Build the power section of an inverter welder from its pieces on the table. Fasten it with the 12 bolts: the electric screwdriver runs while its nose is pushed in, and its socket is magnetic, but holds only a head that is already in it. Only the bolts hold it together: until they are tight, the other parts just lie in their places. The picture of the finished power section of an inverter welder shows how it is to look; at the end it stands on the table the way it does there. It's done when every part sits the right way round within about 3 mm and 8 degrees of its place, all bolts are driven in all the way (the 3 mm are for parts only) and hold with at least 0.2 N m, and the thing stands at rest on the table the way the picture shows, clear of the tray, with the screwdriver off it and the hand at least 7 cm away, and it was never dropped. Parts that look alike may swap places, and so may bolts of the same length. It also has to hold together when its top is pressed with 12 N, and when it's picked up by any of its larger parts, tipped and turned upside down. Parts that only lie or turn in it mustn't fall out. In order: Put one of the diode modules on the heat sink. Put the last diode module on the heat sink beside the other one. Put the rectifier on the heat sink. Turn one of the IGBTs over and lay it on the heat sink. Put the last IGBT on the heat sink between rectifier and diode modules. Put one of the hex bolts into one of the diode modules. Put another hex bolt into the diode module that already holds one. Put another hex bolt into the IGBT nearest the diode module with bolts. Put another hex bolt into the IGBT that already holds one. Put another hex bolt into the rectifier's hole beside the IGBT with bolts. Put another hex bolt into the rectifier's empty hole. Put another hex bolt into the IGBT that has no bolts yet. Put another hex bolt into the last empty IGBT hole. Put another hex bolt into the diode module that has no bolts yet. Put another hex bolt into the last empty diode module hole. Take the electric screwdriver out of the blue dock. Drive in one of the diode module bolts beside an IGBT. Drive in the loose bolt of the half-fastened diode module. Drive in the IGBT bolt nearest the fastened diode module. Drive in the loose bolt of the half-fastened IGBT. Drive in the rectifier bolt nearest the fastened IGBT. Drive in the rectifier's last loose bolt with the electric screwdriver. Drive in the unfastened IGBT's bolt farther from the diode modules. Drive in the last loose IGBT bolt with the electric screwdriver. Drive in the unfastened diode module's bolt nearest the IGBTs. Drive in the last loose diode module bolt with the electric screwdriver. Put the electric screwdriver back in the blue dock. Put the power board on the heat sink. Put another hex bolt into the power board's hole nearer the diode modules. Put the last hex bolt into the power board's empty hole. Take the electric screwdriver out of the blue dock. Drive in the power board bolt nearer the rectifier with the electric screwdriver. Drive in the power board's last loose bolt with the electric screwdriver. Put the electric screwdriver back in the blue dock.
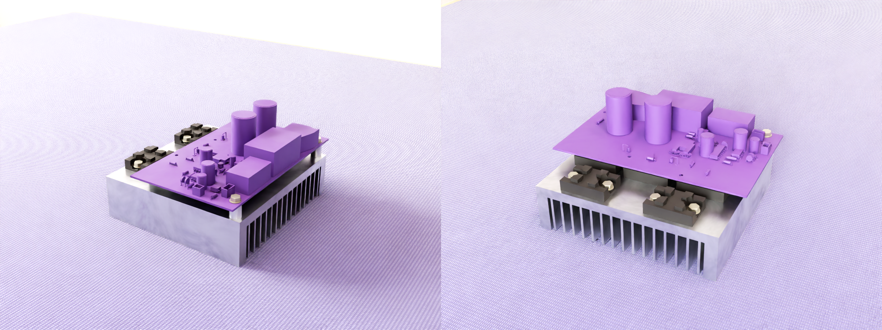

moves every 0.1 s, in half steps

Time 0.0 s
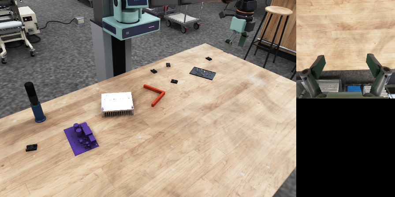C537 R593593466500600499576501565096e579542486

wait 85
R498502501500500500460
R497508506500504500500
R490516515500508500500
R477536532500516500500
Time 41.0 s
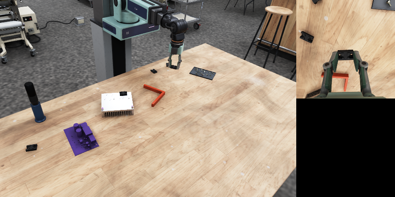C537 R541653533501600499594499466037e528596556

R397500395498476501500
R395500396498476501500
R397502395501476502500
R397500395501476502500
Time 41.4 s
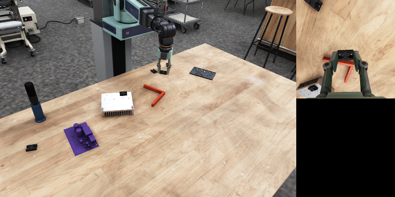C537 R525653517501600499598499479037e515596542

R394498394499476503500
R394496394498476501500
R394496394498476501500
R397496395498474501500
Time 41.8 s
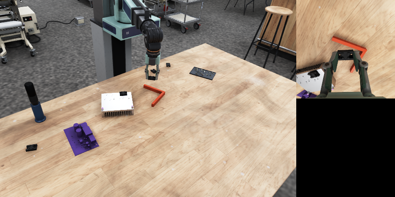C537 R508653500501600499600499492037e502596526

R400498396498474501500
R400498396500476500500
R398500397500476500500
R398500397500476500500
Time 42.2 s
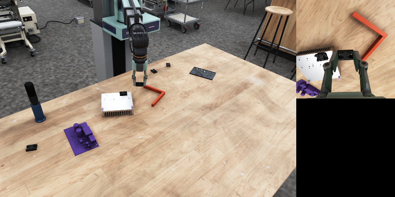C537 R492653484501600500600499506037e490595510

R401506402498476501500
R417520418498480501500
R435536438498486501500
R458542462
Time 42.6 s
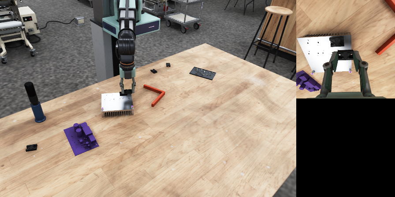C537 R480656471501600499599499516037e478597497

R478538481
R492526493500498500500
hold
hold
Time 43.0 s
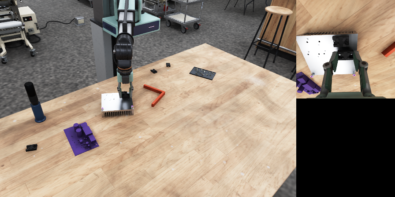C537 R478660469501600499598499518037e476602494

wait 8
R499500498
R500504496499500503500
R502506495
R503510494
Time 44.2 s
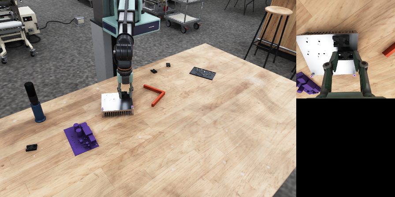C537 R478660469500600499598500518037e476602494

R502510496
R502510499
R500508500
R500510500
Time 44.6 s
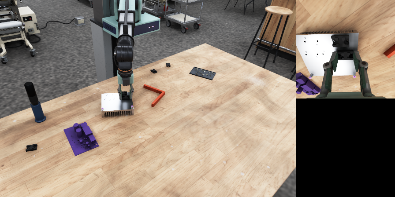C537 R478662469500600499598500518037e477604494

R500510500
R500512500
hold
R500500500
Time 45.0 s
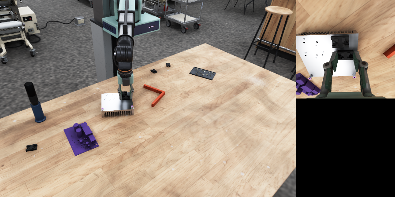C537 R478662469501600499598500518037e476604494

hold
hold
hold
hold
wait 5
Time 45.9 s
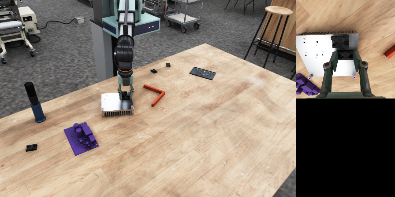C537 R478662469500600499598500518037e477604494

R499502498500500500514
R499502498500500500505
hold
R500500500
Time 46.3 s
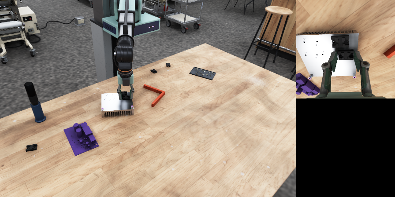C537 R478662469500600499598500518043e476604494

R500500500
hold
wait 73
R500492500
R499480498500500500513
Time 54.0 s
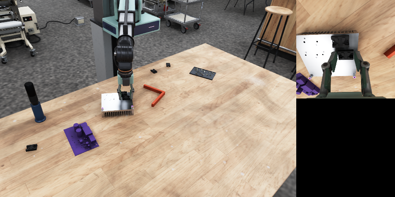C537 R478662469500600499598500518043e477604494

R490464490
R477450479
R451454459
R428464437500498500500
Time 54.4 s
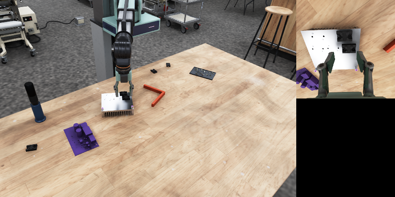C537 R476657467500600499598500518055e474598491

R408478423
R398488413500496500500
R393494409
R392500410500496500500
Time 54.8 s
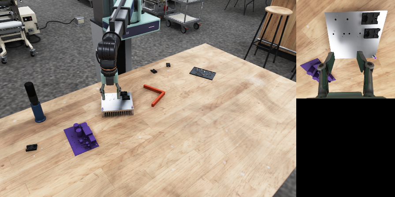C537 R461653453500600499598500519056e461596478

R390502411
R388502412
R386502408500498500500
R389504404500496500500
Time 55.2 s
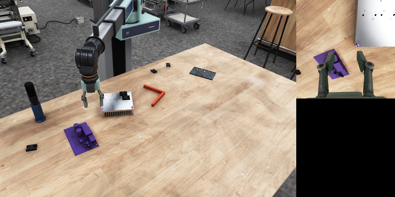C537 R443653439501600500598499520056e446596463

R389502402
R389498404
R390496406498498501500
R392496407498498501500
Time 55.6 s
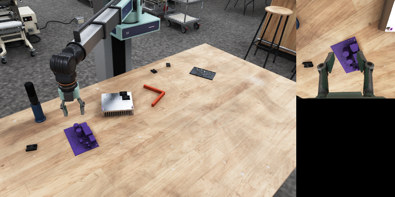C537 R428653425501600500598499522056e430596448

R392500407500496500500
R390504406
R388504407
R387502410498498501500
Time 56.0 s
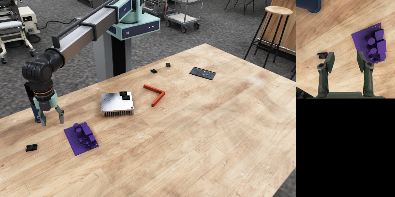C537 R409653408501600500597499524056e414596432

R398512417498498501500
R413528427
R438552448500498500500
R463568468
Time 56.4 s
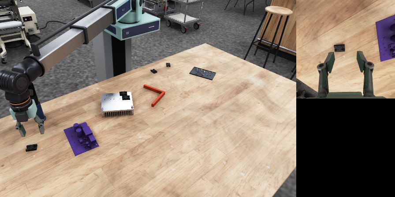C537 R395657396501600500597499525056e401599420

R481566483
R494554490
R499534494
hold
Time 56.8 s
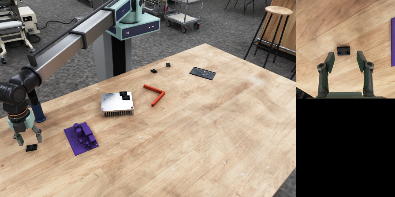C537 R392666394501600500597499525056e398608418

hold
hold
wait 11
R499502498
R495506496
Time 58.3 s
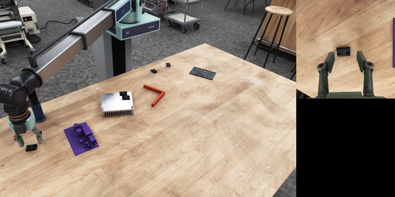C537 R392667394501600500597499525056e399609417

R494512494
R493520495500498500500
R495526496
R498524497
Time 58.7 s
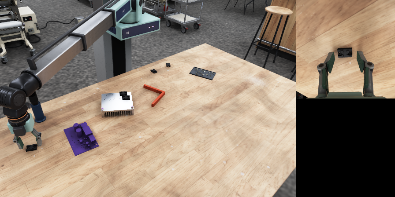C537 R391670393501600500597499526056e398611417

R501520497
hold
hold
R500502500500500500470
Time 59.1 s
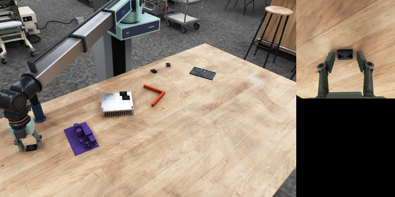C537 R392672393501600500597499526056e398613416

hold
hold
hold
hold
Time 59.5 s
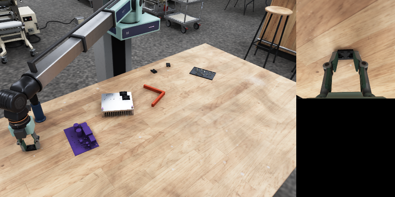C537 R391672393501600500597499526037e398613416

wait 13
R500498500
R500488500
R498470501
R500446500
R504426502
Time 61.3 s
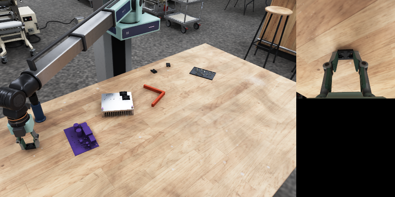C537 R391668393501600500597499526037e398610416

R511416512
R526420526501502502500
R548438549
R568458567500502500500
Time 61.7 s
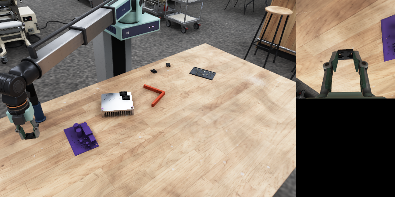C537 R395656396501600500597499525037e401599420

R582476584500504500500
R589486597
R597490602500504500500
R600494604
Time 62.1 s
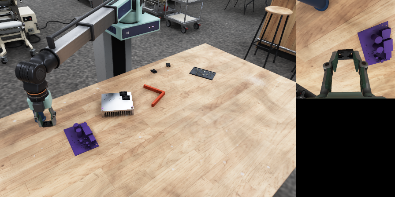C537 R408653410500600500597500524037e414596434

R600498609501504497500
R601502610
R599504610502504499500
R595504607
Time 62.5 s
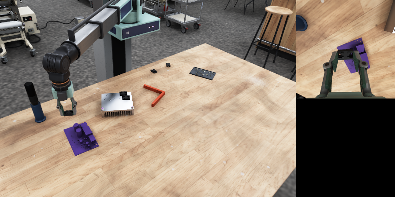C537 R424653427501600500598499522037e428596452

R596504604500504500500
R591504605
R592502606501504497500
R591500607
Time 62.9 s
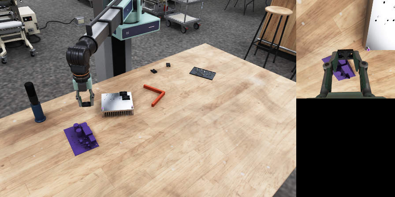C537 R439653444501600499598499520037e441596469

R592502606502504499500
R587510598
R574524582500502500500
R554536559
